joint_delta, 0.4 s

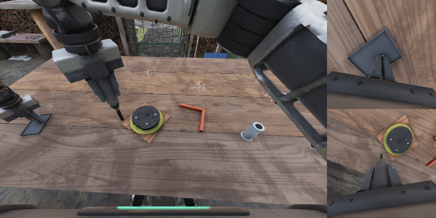R joints 105 -13 -83 75 -76 97 54, 343 150 247, 0 0 -100, 58 -81 0, 31. L joints 63 73 -76 59 -90 75 35, 410 595 15, 1 0 -100, 77 -64 0, 4. Torso joints 344. Base. Head 0 50. Camera 116 -1 452, 64 0 -77, 0 -100 0

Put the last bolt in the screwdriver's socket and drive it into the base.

R501501501501501501501490 L512508506513498519501499 B500500500 E500500
